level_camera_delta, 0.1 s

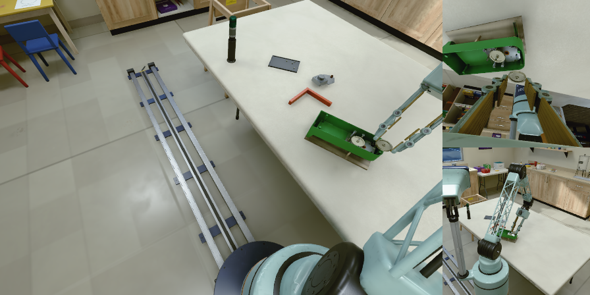R 517 518 367, -52 77 -38, 59 0 -81, 45. Base. Head 2 57. Camera 664, 0 84 55, 100 0 0

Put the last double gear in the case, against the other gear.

R471509537502513501494 B500500500
